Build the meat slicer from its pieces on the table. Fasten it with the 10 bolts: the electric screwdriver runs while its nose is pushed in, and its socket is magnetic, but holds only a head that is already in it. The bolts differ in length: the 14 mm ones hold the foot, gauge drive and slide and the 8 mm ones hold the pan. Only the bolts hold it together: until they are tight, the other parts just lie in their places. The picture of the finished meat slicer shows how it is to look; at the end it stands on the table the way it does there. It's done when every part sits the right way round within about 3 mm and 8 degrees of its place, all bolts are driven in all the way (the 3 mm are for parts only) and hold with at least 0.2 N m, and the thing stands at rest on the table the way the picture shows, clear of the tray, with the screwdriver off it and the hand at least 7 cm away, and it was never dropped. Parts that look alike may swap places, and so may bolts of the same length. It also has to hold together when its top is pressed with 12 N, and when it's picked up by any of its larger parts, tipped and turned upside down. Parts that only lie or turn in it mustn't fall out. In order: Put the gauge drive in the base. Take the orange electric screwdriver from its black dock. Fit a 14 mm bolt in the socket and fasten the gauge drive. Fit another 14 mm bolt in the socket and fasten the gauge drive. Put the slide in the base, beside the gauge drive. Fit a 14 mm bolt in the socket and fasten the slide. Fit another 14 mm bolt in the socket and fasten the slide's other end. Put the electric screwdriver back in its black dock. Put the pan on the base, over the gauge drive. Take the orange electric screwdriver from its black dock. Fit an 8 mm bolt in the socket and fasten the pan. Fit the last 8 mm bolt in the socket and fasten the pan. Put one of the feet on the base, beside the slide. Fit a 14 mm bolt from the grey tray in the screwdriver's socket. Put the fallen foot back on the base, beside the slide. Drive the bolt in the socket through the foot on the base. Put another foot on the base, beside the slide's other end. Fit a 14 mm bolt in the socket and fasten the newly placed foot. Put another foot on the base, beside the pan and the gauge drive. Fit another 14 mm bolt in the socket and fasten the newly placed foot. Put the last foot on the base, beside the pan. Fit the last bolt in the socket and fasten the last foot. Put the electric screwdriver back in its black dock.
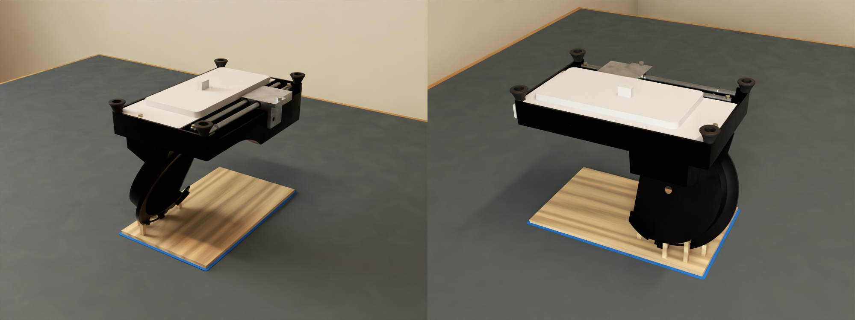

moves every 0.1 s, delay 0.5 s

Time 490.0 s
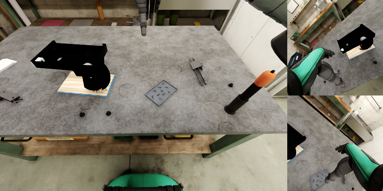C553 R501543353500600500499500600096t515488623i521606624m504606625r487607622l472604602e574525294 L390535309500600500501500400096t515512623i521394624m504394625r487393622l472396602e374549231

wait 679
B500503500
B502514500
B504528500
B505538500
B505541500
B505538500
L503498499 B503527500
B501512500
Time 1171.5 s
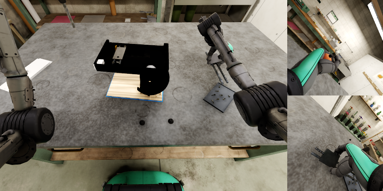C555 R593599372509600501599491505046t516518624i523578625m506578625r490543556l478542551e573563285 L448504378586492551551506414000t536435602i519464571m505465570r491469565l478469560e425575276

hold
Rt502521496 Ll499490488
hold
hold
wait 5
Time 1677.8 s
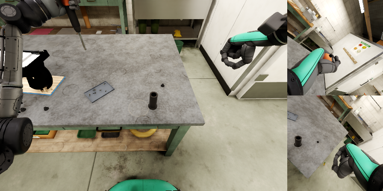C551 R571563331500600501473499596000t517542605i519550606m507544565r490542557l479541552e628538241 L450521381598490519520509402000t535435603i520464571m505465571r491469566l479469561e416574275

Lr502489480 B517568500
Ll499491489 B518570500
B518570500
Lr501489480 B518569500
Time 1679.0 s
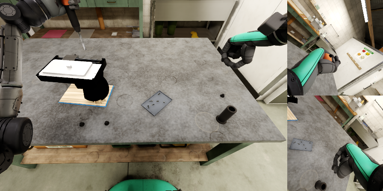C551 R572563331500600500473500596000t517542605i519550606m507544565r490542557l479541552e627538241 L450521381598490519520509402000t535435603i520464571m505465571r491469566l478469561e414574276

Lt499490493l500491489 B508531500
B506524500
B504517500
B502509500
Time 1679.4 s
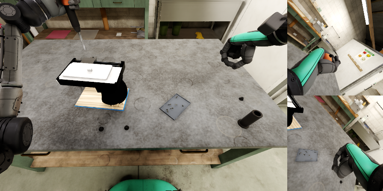C551 R572563331500600501473500596000t517542605i519550606m507544565r490542557l479541552e629538241 L450521381598490519520509402000t535435603i520464571m505465571r491469566l478469561e417574275

hold
Lm500494483r500489480
hold
Lt498491494
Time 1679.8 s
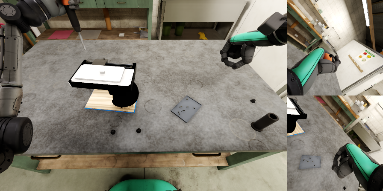C551 R572563331500600500473500596000t517542605i519550606m507544565r490542557l479541552e628538241 L450521381598490519520509402000t536435602i520464571m506465571r491469566l479469561e415574276

hold
hold
hold
Ll499491490
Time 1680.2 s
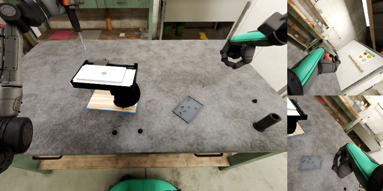C551 R571563331500600501473499596000t517542605i519550606m507544565r490542557l479541552e626538242 L450521381598490519520509402000t536435602i520464571m506465571r491469566l479469561e413574276

hold
hold
Lm500493483
Lt497491494
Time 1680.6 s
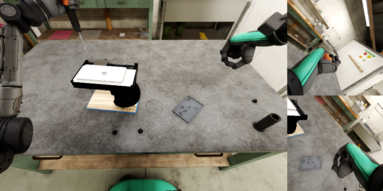C551 R572563331500600501473500596000t517542605i519550606m507544565r490542557l479541552e626538242 L450521381598490519520509402000t536435602i520464571m506465571r491469566l479469561e414574276

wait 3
Lr501489481
Ll500491489
Lt498491494
hold
hold
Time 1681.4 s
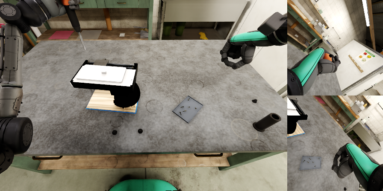C551 R572563331500600501473499596000t517542605i519550606m507544565r490542557l479541552e626538242 L450521381598490519520509402000t536435602i520464571m505465571r491469566l478469561e414574276

hold
hold
hold
Lm499493483
hold
hold
hold
Lm500493483
hold
hold
hold
hold
hold
Ll499491490
Lt499491494
hold
Lm501493484
hold
hold
hold
hold
Ll500491489
Lt498491495
hold
hold
Lm500494483l499491489
hold
hold
hold
Lt497490493
hold
hold
hold
hold
hold
hold
Lm499493483
hold
Ll500491489
Lt498491493
hold
Lm500494483
hold
hold
Lt499491495
hold
hold
hold
Lt498491494m501493483
hold
hold
hold
hold
hold
Ll499491490
hold
Lm500494483
hold
hold
Lt497491494
hold
hold
hold
hold
Ll500491489
Lt498491494
hold
hold
hold
hold
hold
hold
Lm499494483
hold
hold
Li502492481
hold
Lm500494483
hold
hold
hold
Li501492481
hold
Ll499491490
Lt498491494m501494483
hold
hold
hold
hold
hold
Lm500494483
hold
Ll500491489
hold
hold
hold
hold
Li500492481
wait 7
Li501492481l499491490
hold
Lm500494482
hold
hold
hold
R500501499 L500498500
R499507500500501500500 L501491501500501502500
R497517501500503500500t500502500i500499500 L502483504501502503500t499491494
R494531502499505500500i500498499r500500501 L503470507502504505500l500491489
R492542504499507500500 L504460510503506507500
R491547504499508500500t501501500i500499500m500500502r500499502l500499502 L505452512503507509500
R490549503500509500500t501498500i500503501m499500506r500499505l500499505 L505450512503506509500
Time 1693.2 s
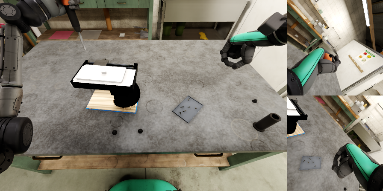C551 R572563331500600501473499596000t517542605i519550606m507544565r490542557l479541552e626538241 L450521381598490519520509402000t536435602i520464571m505465571r491469566l478469561e414574276

R491551502500509500500t500496501i499505501r500498507l500499505 L505448511503506509500m500493483
R491551501499508500500t500497501m500501504r500499506l500499505 L505449509503506509500t498491495
R493543501499507500500t500497500i500503500m500500502 L506459505503505508500
R495533502500506500500t500499500i500502500m500500502 L507472501503504506500
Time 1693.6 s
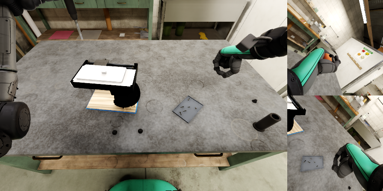C551 R569575333500600499480501598000t517542606i519551607m507544565r490542558l479541552e626541243 L451510384599495512513513402000t536435602i520464571m505465571r491469566l479469561e415563284

R495528502500505500500i500501500m500500502 L506478501502503505500
R495527502500505499500m500499503 L507481498502503505500
R495527501500505499500 L512486489503503505500t497491494
R495528501500504500500 L515493483504503506500l499491490
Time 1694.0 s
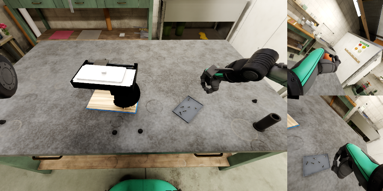C551 R565597334500600498493502600000t518539606i519555608m506544571r490540565l479540558e623550246 L453489388600507502501519402000t536435602i520464571m505465570r491469566l479469561e420535293

R495528502500504500500t500499500e493512505 L515498480504503506500
R495524502500504500500 L520499472506504506500
R497518501500504500500 L527504464507505506500t498491494
R498510500 L531505459508506507500e492537498
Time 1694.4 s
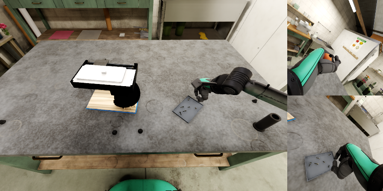C551 R563611335500600497501503600000t518538606i519556608m506544573r490540566l479539559e620557248 L456479388599513496493522403000t536435603i520464571m505465570r491469566l479469561e425512292

L531505459508507507500i502492481
L531505459508507507500l500491490
L531505459508507507500
L531504459508507507500r500489482
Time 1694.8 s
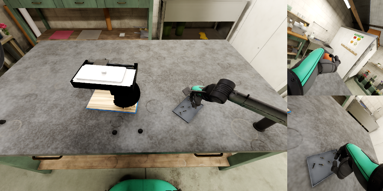C551 R561623336500600496507504600000t518537606i519556608m506543575r490540566l479539559e617563250 L463477380597522493487528405000t536435603i520464571m505465570r491469566l478469561e423526294

L532504458508507507500
L532504458507506508500
L531504459507506508500e499506498
L530504460508506507500
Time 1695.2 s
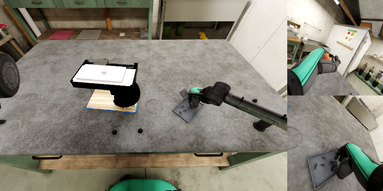C551 R560625336499600496509504599000t518537606i519556608m506543575r490540566l479539559e616564250 L477480362594531488476537410000t536435602i520464571m505465570r491469566l479469561e420540293

L530504460508507507500t498491493
L530505460508507507500m500493484
L531505460508506508500i501491481
L531505459508506508500
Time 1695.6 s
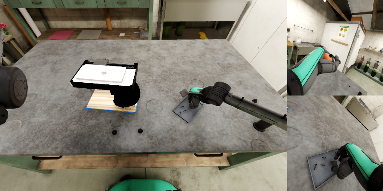C551 R560625336499600496509504599000t518537606i519556608m506543575r490540566l479539559e616564250 L490483344589542484465543417000t536435602i520464571m505465570r491469566l479469561e420547292

L531504459508506507500
L531504459508506507500t497492495r500488484
L531503460508506507500i501491482
L531503460508506507500
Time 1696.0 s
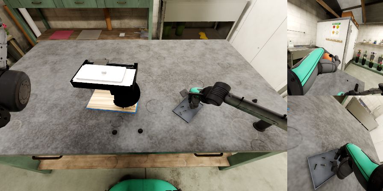C551 R560625336499600496509504599000t518537606i519556608m506543575r490540566l479539559e616564250 L503486327583552482453549426000t536434601i520464571m505465570r491469566l479469561e422548292

L531503460508506507500
L530504459508506508500t498492496e514481505
L529505459508506508500r500488485e506474503
L527509463507505507500l499491491e505477502
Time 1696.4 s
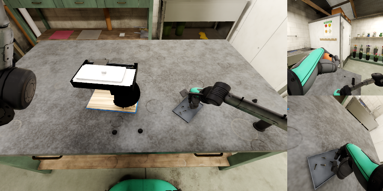C551 R560625336499600496509504599000t518537606i519556608m506543575r490540566l479539559e616564250 L516489310576562482443551436000t536434601i520464571m505465570r491469565l479469561e425546293

L524516469506504506500t498492495m500493485e504484502
L516527477505504505500
L508537486503504505500
L502544492502503504500e490523497
